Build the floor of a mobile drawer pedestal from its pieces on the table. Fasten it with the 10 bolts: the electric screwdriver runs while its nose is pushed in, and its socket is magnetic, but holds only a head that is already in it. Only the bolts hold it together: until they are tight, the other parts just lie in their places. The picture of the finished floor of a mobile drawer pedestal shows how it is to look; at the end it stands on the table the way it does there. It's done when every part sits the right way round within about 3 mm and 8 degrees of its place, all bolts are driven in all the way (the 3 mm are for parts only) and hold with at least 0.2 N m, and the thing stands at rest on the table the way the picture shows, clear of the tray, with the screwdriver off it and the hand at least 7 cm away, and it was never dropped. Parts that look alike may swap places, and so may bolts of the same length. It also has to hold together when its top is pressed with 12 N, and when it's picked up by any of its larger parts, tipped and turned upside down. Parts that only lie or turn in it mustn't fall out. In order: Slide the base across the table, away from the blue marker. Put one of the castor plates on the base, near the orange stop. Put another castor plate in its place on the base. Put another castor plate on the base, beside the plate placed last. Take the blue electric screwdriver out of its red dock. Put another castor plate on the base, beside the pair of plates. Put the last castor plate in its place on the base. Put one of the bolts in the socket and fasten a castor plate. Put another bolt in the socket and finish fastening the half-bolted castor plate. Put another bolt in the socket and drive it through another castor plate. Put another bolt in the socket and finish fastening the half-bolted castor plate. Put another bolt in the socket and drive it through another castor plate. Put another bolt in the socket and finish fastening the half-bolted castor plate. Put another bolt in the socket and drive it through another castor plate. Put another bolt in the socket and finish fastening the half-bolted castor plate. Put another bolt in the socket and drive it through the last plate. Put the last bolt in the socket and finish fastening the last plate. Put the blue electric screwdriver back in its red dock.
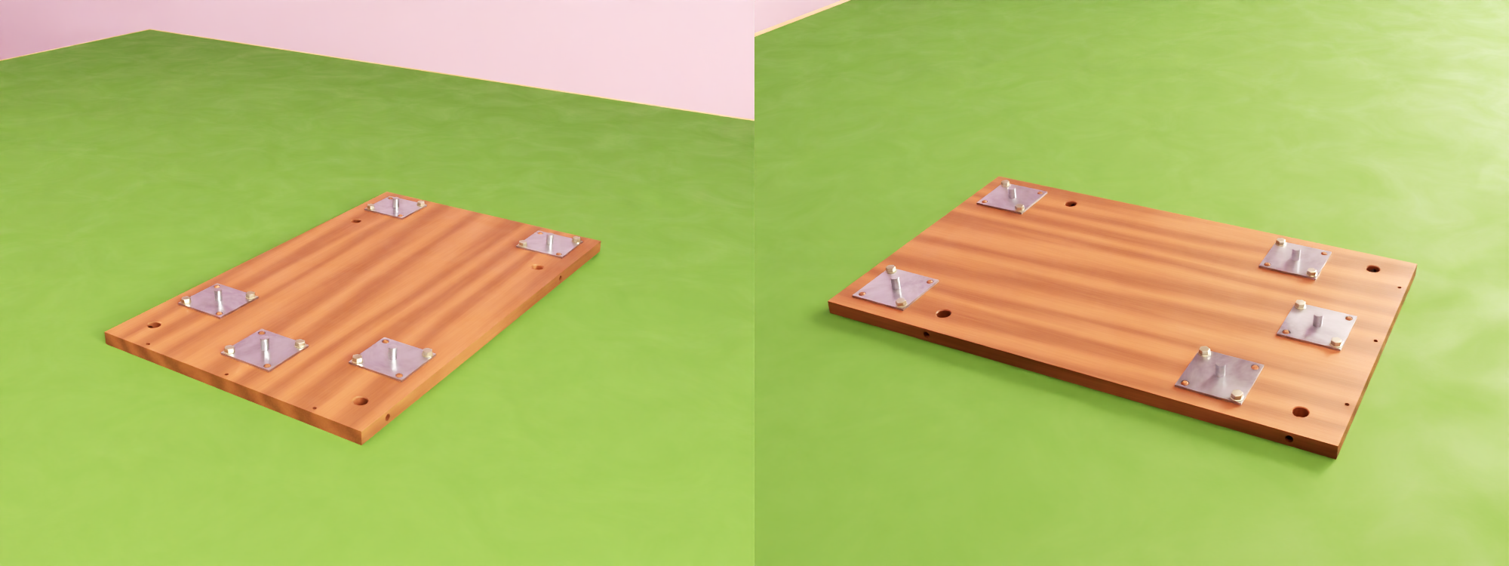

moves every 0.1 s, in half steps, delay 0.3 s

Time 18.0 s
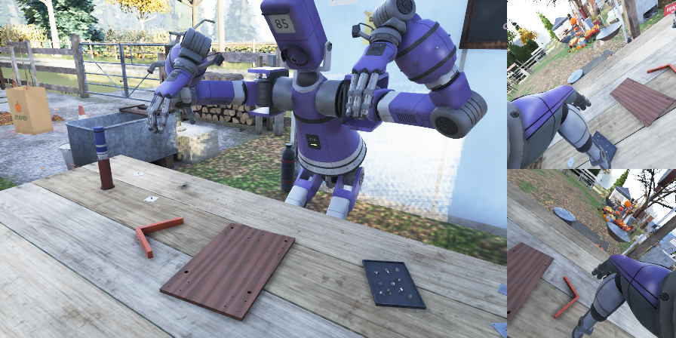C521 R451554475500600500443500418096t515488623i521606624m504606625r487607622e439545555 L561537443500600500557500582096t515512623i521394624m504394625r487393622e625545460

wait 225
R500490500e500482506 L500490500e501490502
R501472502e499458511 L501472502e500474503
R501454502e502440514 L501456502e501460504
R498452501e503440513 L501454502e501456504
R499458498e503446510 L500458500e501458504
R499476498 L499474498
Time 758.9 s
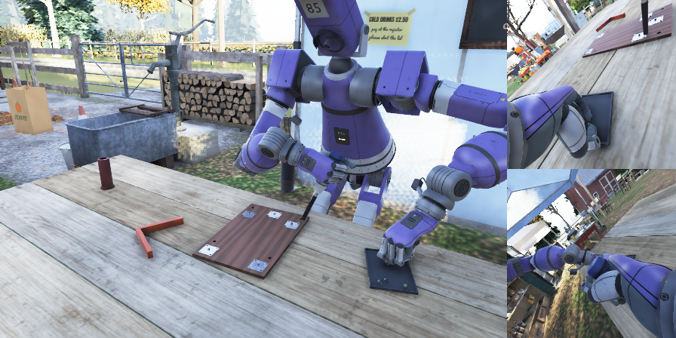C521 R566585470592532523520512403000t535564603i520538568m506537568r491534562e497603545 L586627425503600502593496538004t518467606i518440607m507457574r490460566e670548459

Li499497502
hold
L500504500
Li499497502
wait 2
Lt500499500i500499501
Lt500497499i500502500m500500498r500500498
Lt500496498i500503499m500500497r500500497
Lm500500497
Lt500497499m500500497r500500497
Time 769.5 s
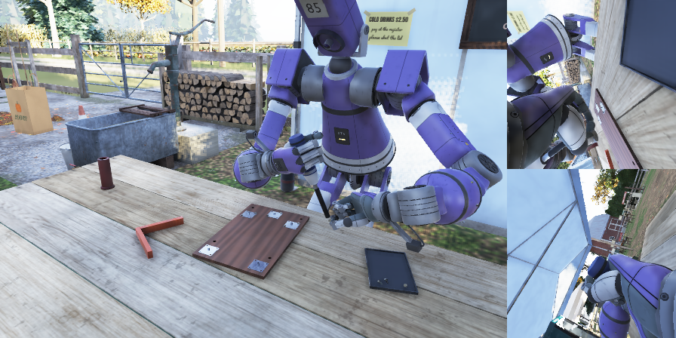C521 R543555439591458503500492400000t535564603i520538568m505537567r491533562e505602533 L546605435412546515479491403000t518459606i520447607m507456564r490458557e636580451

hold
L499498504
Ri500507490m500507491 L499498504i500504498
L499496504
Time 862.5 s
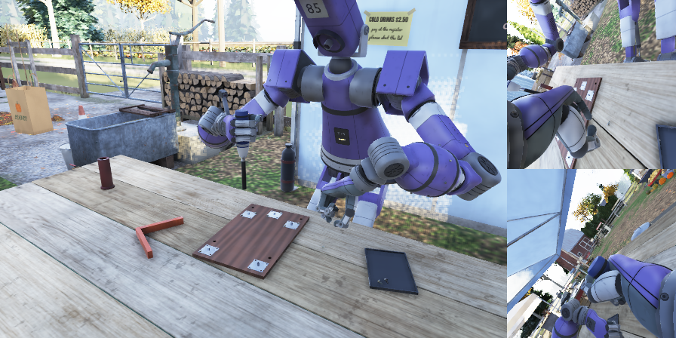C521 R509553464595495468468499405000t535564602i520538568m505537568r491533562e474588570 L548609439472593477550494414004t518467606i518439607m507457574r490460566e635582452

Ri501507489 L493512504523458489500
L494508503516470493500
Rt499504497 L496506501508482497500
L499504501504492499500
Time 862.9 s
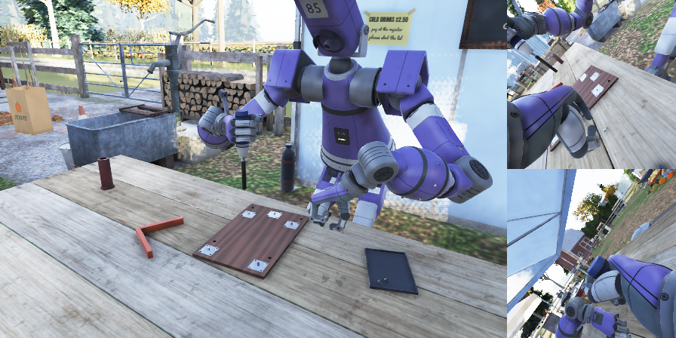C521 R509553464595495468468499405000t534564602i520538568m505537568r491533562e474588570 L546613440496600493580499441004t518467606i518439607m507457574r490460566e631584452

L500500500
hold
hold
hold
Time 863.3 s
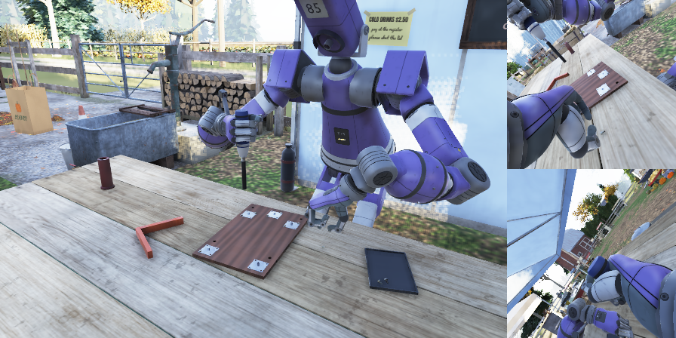C521 R509553464595495468468499405000t534565602i520538568m506537568r491533562e474588570 L545614441500600500588500453004t518467606i518439607m507457574r490460566e631585453

Ri502507489
Rm500507490
hold
Rt499502499
Rt500501500
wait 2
Rt499501499i501507489
Rt499502499
Rm499507491
Rt499502498
Rt499503498
Rt498503498
Ri500507489
hold
Rt499503498
Rm500507490
Rt499504498
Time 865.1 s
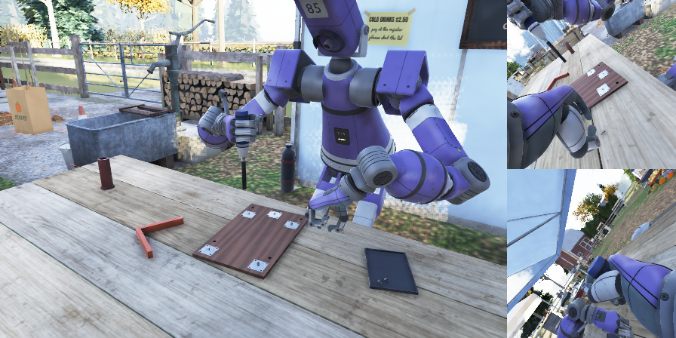C521 R509553464595495468468499405000t534564602i520538568m505537568r491533562e474588570 L545614441500600500588500453004t518467606i518439607m507457574r490460566e631585452

Rm501507490
hold
Ri501507489
Rt499504497
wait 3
Ri502506489
hold
Rt499504497
Rt499502499
Rt500501500
hold
Ri501507489
Rt499501499m500507490
hold
Rt499502499
hold
Rt499503499i500507489
Rr498510491
Rt498503498m499507490
hold
Rt499503497
Rt499503497
Rr500511492
Rt499503498i501507489
Rm501507491
Rt499503499
hold
Rt499504498i502507489 L500502500
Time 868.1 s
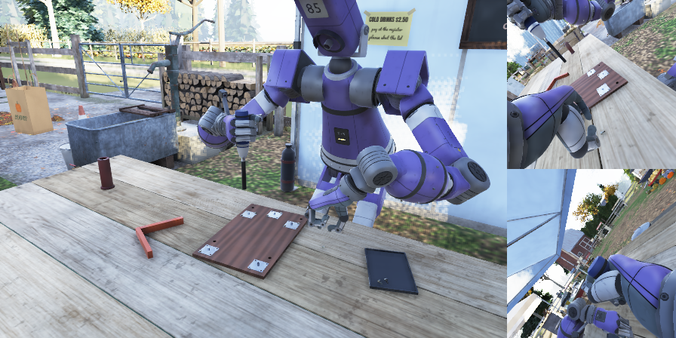C521 R509553464595495468468499405000t534565601i520538568m505537568r491533562e474588570 L545614441500600500588500453004t518467606i518439607m507457574r490460566e631585452

L500506500
L500514500500500503500
Rt499502499 L501528501501500504500
Rt500501499 L501540501503498506500
Rt500501500 L500544500503498506500
L500540500501500504500
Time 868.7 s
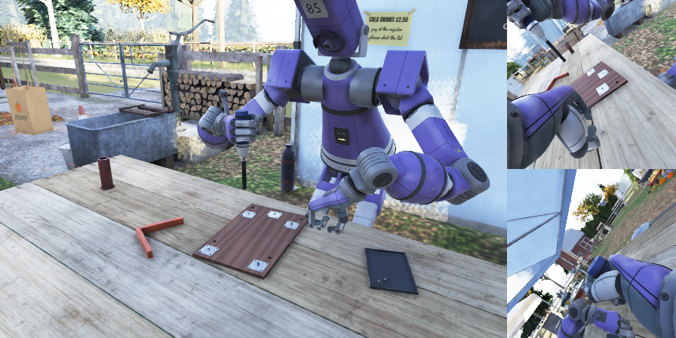C521 R509553464595495468468499405000t535565602i520538568m506537568r491533562e474588570 L545616441499600500588501453004t518467606i518439607m507457574r490460566e631586453

Ri501507489 L500530500
Rt499502499 L500522500
Rt499503498 L500514500
L500508500
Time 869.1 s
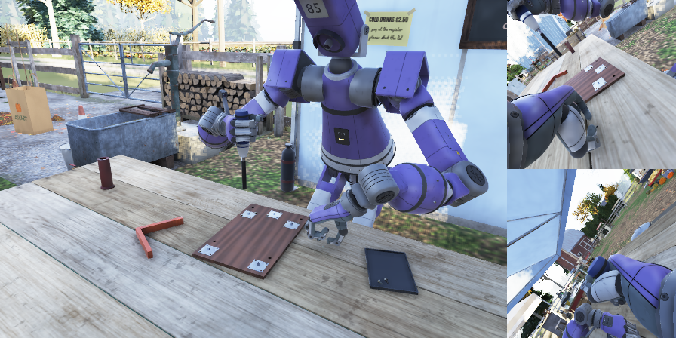C521 R510553464595495468468499405000t535564603i520538568m506537568r491533562e474588570 L545623441496600502589504454004t518467606i518439607m507457574r490460566e633589456

hold
Rt498503498i500507489m499507490 L500502500
Rt498503497
Rt498504497
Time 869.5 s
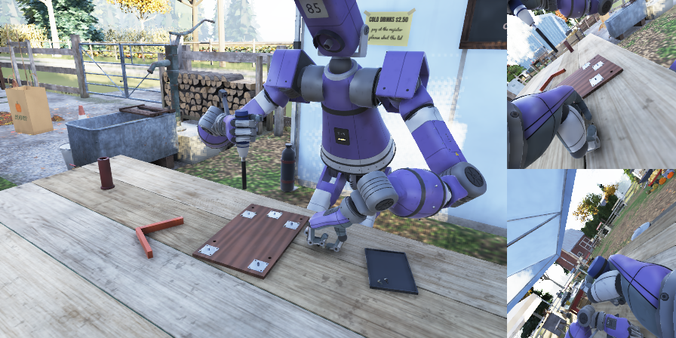C521 R509553464595495468468499405000t535564603i520538568m506537568r491533562e474588570 L545627441496600502588505454004t518467606i518439607m507457574r490460566e633590457

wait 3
Rm500507491 Lt500500501
L500502500
Rt499504498i501507489
Rm501507490r499510491 L500504500
hold
hold
Ri502506489 Lt499499500i500502500
Lt500499500
Lt500496499i500504499m500500497r500500497
Rt500502499
Rt500501500 Lt500496499m500500497r500500497
Li500502499m500500497r500500497
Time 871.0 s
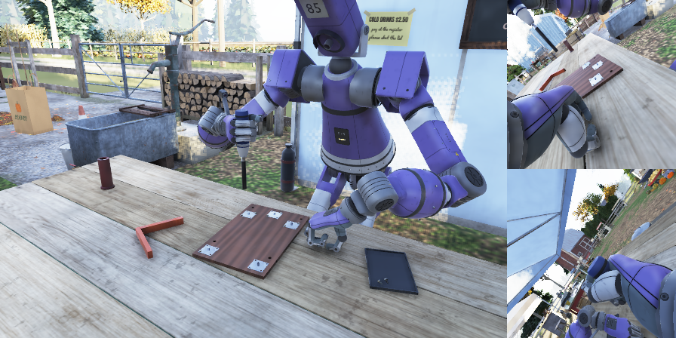C521 R510553464595495468468499405000t534565602i520538568m506537568r491533562e474588570 L545628441496600502588504454003t517466606i518440608m507457574r490460566e633590457

Rt499501499 L501502501m500500497
Ri501507489 L501504501t500499500m500500497r500500497
Lt500499500i500501500m500500497r500499497
Rm500507491r499511492 Li500501500m500500497
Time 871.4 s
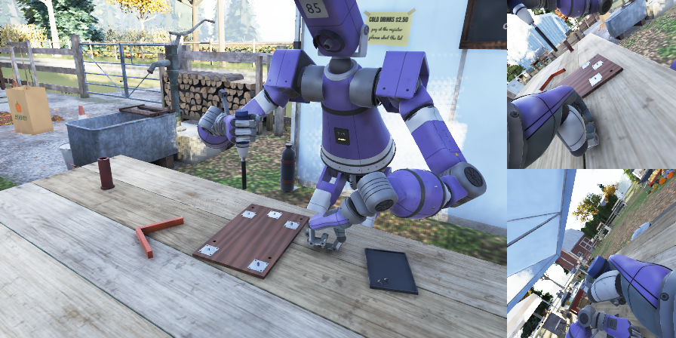C521 R509553464595495468468499405000t535564603i520538568m506537568r491533562e474588570 L545628441496600502588505454000t518462605i519443606m507456570r490460562e633590457

Rt499502499i500507489 Lt500499500i500502500m500500497r500499498
L500504500m500499498r500499498
Rt499503499 Lt500499500r500499499
Lt500499500
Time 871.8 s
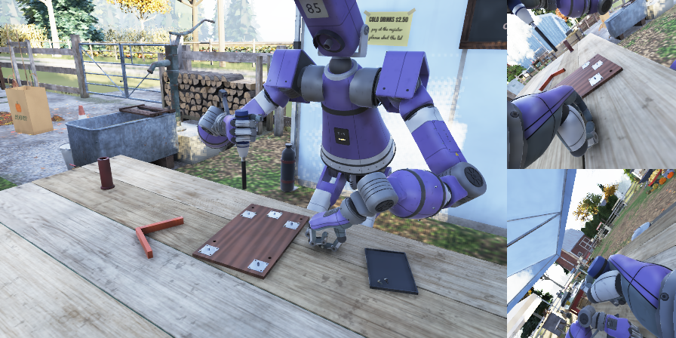C521 R510553464595495468468499405000t535564602i520538568m506537568r491533562e474588570 L545628441496600502588505454000t518461604i519444606m507456566r490459559e633590457

hold
Rt499503498m499507491
hold
Li500501501
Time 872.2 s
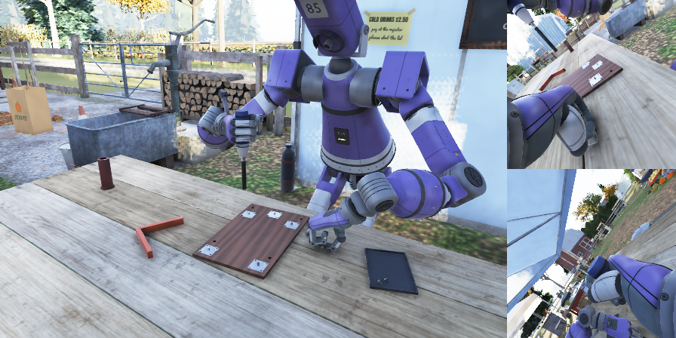C521 R509553464595495468468499405000t535564603i520538568m506537568r491533562e474588570 L545628441496600502588505454000t518460604i519445606m507456564r490458557e633590457

Rt499504497
Ri501507489
Rm500507490 L501504499500500500500t500499500i500501500
Rt498504498
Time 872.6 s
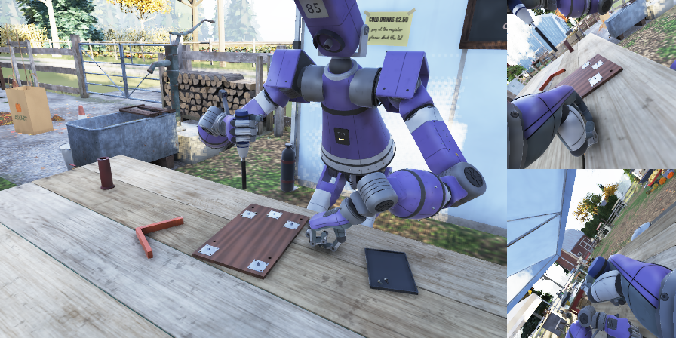C521 R510553464595495468468499405000t535564603i520538568m505537568r491533562e474588570 L545628441496600502588505454000t518460604i519445606m507456564r490458557e633590457

Lt500498500
Rm501507490
R500500500t499504497
Ri502506489
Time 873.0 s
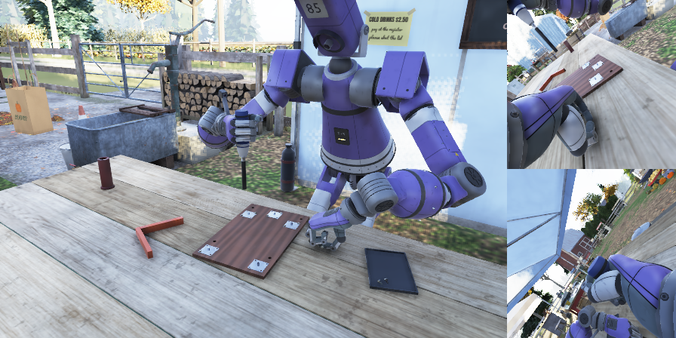C521 R509553464595495468468499405000t535565602i520538568m505537568r491533562e474588570 L545628441495600502588505454000t518460604i519446606m507456564r490458557e633590457

Li500502500
hold
Rt499502499
Rt500501500
hold
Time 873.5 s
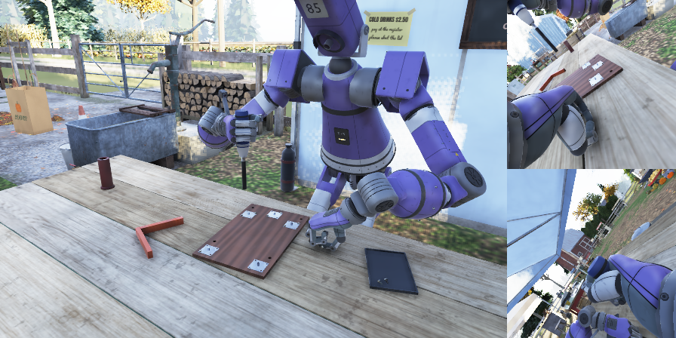C521 R510553464595495468468499405000t535565602i520538568m506537568r491533562e474588570 L545628441495600502588505454000t518459604i519445606m507456564r490458557e633590457

hold
Rt499501499
Ri501507489
hold
Rt499502499m500507490
Ri500507489
hold
Rt499503499
hold
R501500499t499503498
R506500494500498500500m499507491 L501498499
R510498490500496497500t498504497 L501490499
R517498486497494494500 L501480499500502500500
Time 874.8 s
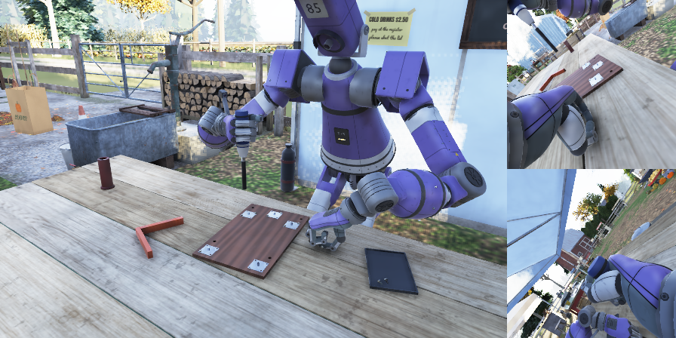C521 R510553464595495468468499405000t535564603i520538568m506537568r491533562e474588570 L545628441495600502588505454000t518459605i519446606m507456564r490458557e633590457

R521500482497492492500 L500470500499504501500t500498499i500503499
R527502479496490490500 L501466499494510503500
R530500476496488490500i502507489m500507490 L504462499487520504500
R531500474494488489500 L506464497482534507500
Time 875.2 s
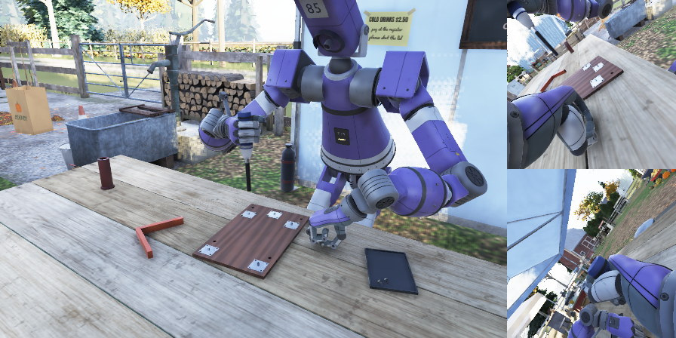C521 R512553462595491471471499404000t534565602i520538568m505537568r491533562e475590567 L545625441496600502588505453000t518459605i519446607m507456564r490458557e633589457

R531500474496488487500m501507490 L510464496476546513500
R530500476496488487500t499503498 L511466494470554518500
R531498474497490489500t500501499 L514466494468558524500
R531500474497490489500r500510491 L516470493469558528500
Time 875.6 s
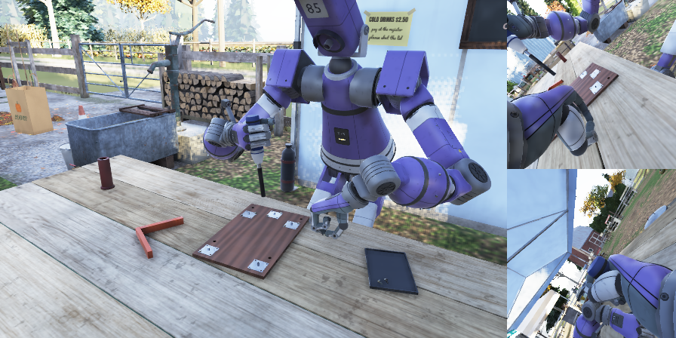C521 R518553457596482480479498402000t534565602i520538568m505537568r491533562e480594559 L546618440491599493578503437000t518460605i519446607m507456564r490458557e633587454

R531500474496488487500t500501500 L517476491472558534500
R531500474494488489500 L516482490476556538500m500500499
R532498476494488489500t499502499 L517490489480554542500
R530500476496490490500i501507489 L516496487483554545500
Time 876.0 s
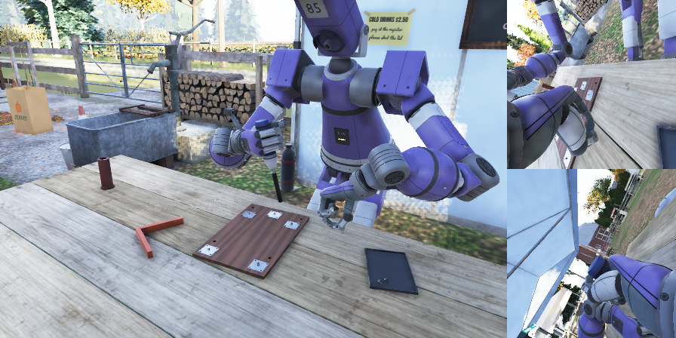C521 R524552452595472488487497401000t535564602i520538568m506537568r491533562e487598551 L548611439467592480546497411000t518460605i519446607m507455564r490458557e636583453

R531502474497490489500e530504465 L514500486489554548500
R531502477496490490500t499503498 L510502487494550548500
R528502480496492493500i500507489r499511492 L506504489499544544500
R527504482499496496500t498503498 L497504492500538537500
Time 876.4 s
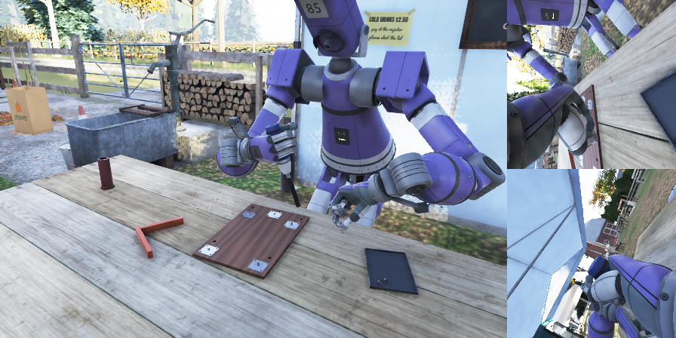C521 R531552447593464497495494400000t535564603i520538568m506537568r491533562e494600542 L550608436433574488510493401000t518460605i519446607m507456563r490458557e641583455

R528506483t498503498 L489500494501526527500
R527506484500500500500t498504498 L482500499501516516500
R527506487 L482500501
R523506489m500507491 L484500501499502501500
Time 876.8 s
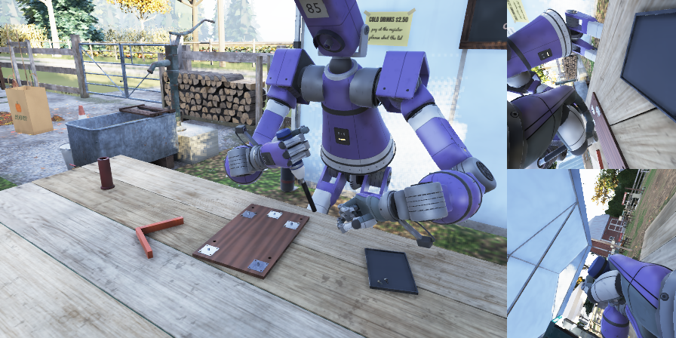C521 R537553443591458503499492400000t535564602i520538568m506537568r491533562e500601536 L550608435414551511482491402000t518460605i519446607m507456563r490458557e637586456

R517504491 L490500501
R513502493
Li501503498
R503500497i501507488
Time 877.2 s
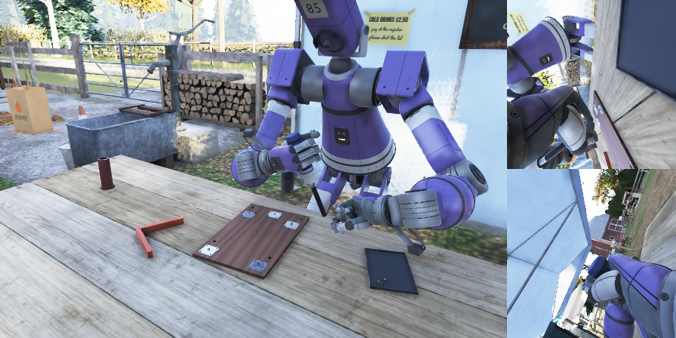C521 R542554440591458503499492400000t534565602i520538568m506537568r491533562e504602534 L547607435413546516478491403000t517460605i519446607m507456563r490458557e632588455

Rt499504497
Lt500497500
hold
Rm499507490r498510492
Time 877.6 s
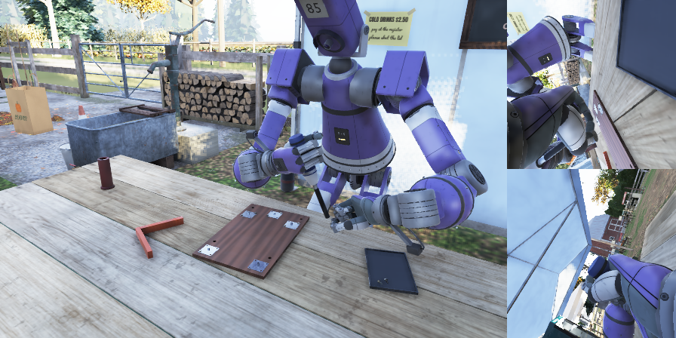C521 R543555439591458503499492400000t534565602i520538568m506537568r491533562e505602533 L546607435413546515478491403000t518460605i519446607m507456563r490458557e632588455

Rt499505497i502506489
hold
Lt501498499
Rt500503499
Rt500501499m500507490
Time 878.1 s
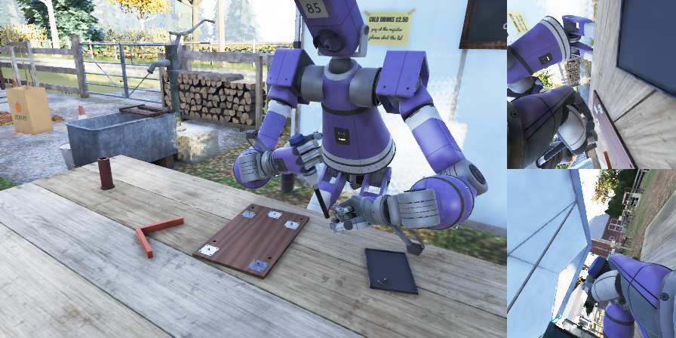C521 R543555439591458503499492400000t534565602i520538568m505537568r490533562e505602533 L546607435413546515478491403000t517459606i519446607m507456563r490458557e632588455

Rt500501500r500511492
Rt499501499
Rm501507490
hold
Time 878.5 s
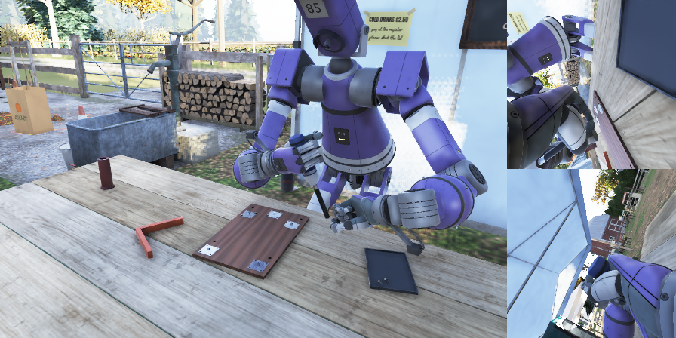C521 R543555439591458503499492400000t535564603i520538568m505537568r491533562e505602533 L546607435413546515478491403000t518459606i519446607m507456563r490458557e632588455

Ri501507489
L499498501
L497494500
Ri500507489 L496490499
Rt499502499 L494490497
L493490499
Rt499503499 L494490500
Rt499503498
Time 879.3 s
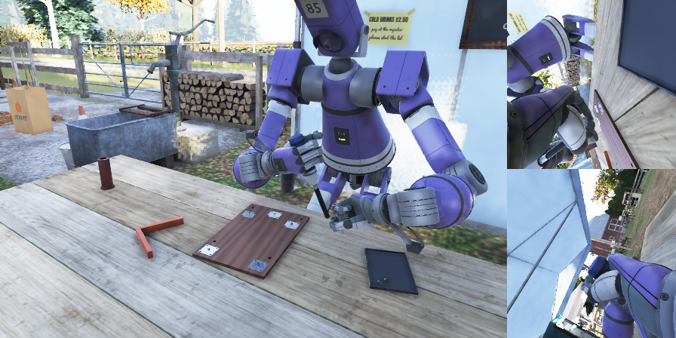C521 R543555439591458503499492400000t535564603i520538568m506537568r491533562e505602533 L546606435413546515478491403000t518459606i519446607m507456563r490458557e631587454

Rm500507490 L500496503
Rt499503498 L500496503
L500496503
Rt499503498 L500496503
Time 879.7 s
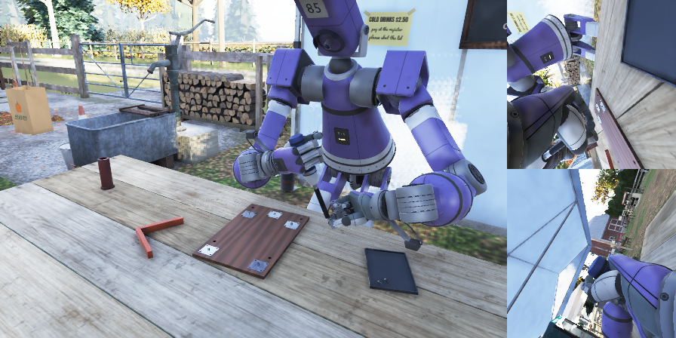C521 R543555439591458503499492400000t535564603i520538568m506537568r491533562e505602533 L545605435413547515478491403000t518459606i519446607m507456563r490458557e630587454

L500498503
Rt498504498i501507489 L500498503
L500496503
Rr498510491 L500496503
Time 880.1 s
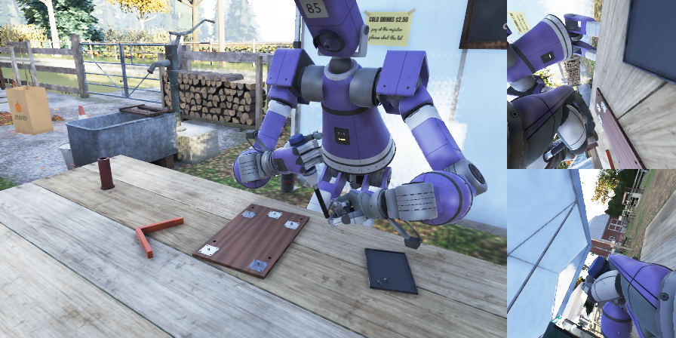C521 R543555439591458503499492400000t535564602i520538568m506537568r491533562e505602533 L545604436413546515478491403000t518459606i519446607m507456563r490458557e631587454

Rm499507491 L500498500
Rt499504497
Lt499498499
hold
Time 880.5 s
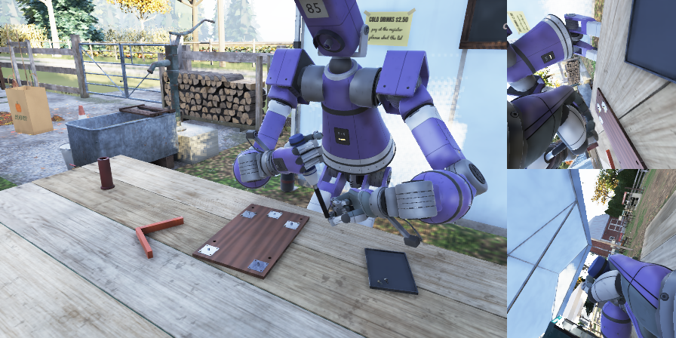C521 R543555439591458503499492400000t534565602i520538568m506537568r491533562e505602533 L545603436413546515478491403000t519459606i519446607m507456563r490458557e631587454

Ri502507489
Rt499504497m500507490r500511492
hold
Rt499504498
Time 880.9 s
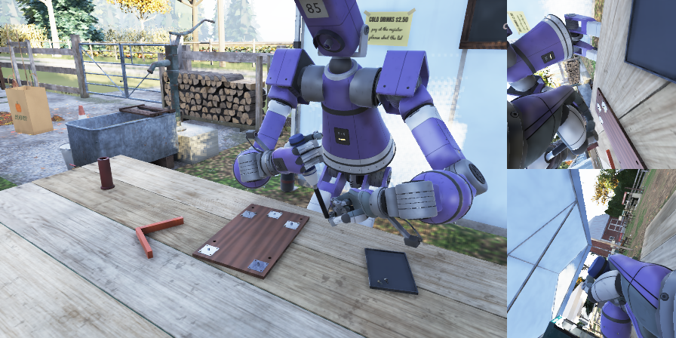C521 R543555439591458503499492400000t534565602i520538568m505537568r490533562e505602533 L545603436413546515478491403000t519459606i519446607m507456563r490458557e631587454

Rt500501500m501507491 L499500499t500496498i501505497
L496500496r500499499
L493500496t500495498i501506497
Rt499501499 L493498499
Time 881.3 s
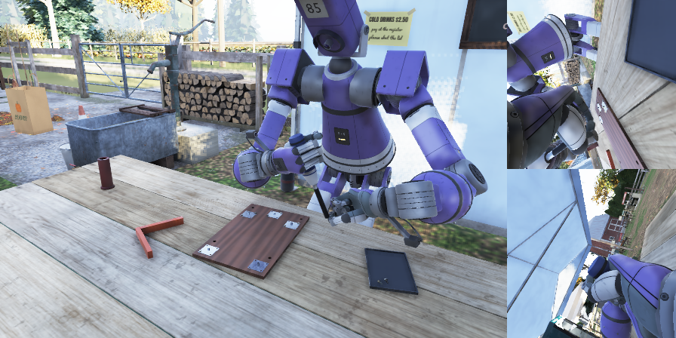C521 R543555439591458503499492400000t535565602i520538568m505537568r491533562e504602533 L545603436413546515478491403000t518459606i519446607m507456563r490458557e631587454

L494494500m500499499
Rt499502499 L494494500
L494492500i500506496
Ri501507488 L492492500
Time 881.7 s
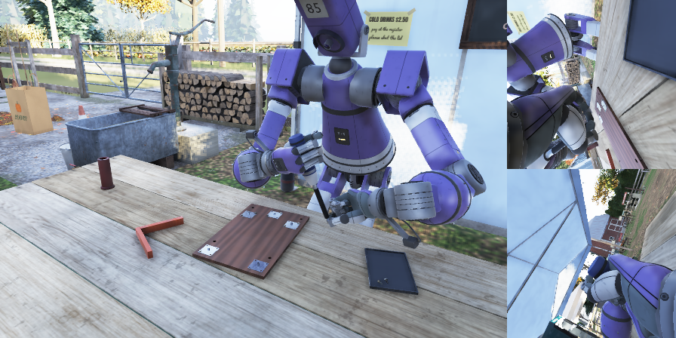C521 R543555439591459503499492400000t535564603i520538568m506537568r491533562e504602533 L544603435413546515478491403000t518459606i520446607m507456563r490457556e630587453

Rm500507490 L492490500
L492488500
Ri500507489 L493488499
L493490499
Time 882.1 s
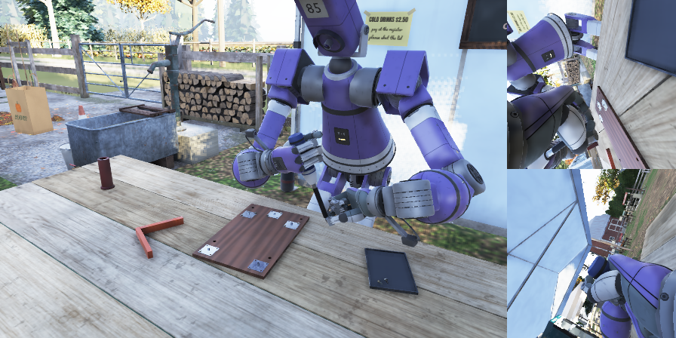C521 R542554439591460503499491400000t535564603i520538568m506537568r491533562e504601533 L543602435413547515478491403000t519458606i519446608m507455563r490457556e629587453

L494490500
hold
Lt498496497
Rt499503498
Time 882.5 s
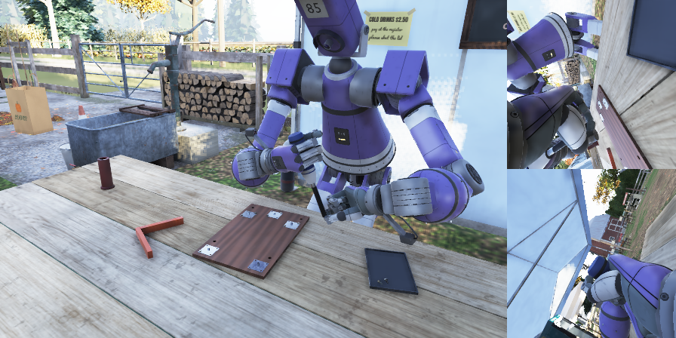C521 R542554439592460503499491400000t535564603i520538568m506537568r491533562e504601532 L542601435413547515478491403000t519458606i519446607m507455563r490457556e628586453

Rm499507490
Lt498497498
Rt499503498r498511492 Li501504498
Li501505498m500501501
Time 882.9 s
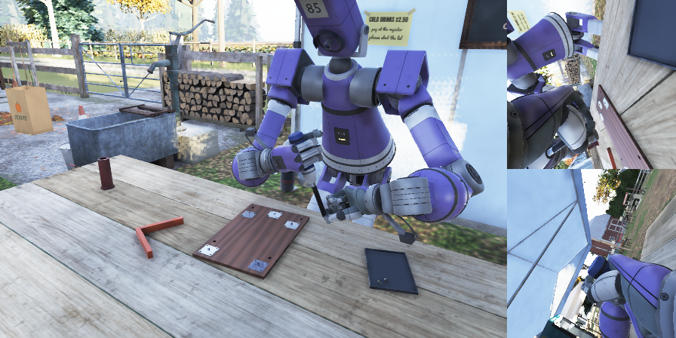C521 R542554439592461503499491400000t535564603i520538568m506537568r491533562e504601532 L542601436413547515478491403000t519458606i519447607m507455563r490457556e628586453

Rt499504498
Ri501507489 Lt499496497i500504498
Rt498504497m500507491
Lm500499499
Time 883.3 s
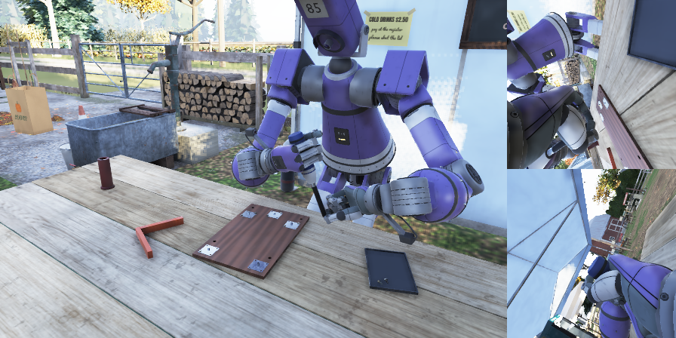C521 R542554439592460503499491400000t535564602i520538568m505537568r490533562e504601532 L542601436413547515478491403000t519458606i520447607m507455563r490457556e628586453

Rr499511492
Rm501507490 L501498499t499497498i501503499
Rt499504498i502507489r500511492 L507504499t499498498i501502499
L511508500t498499499i500502499m500501501
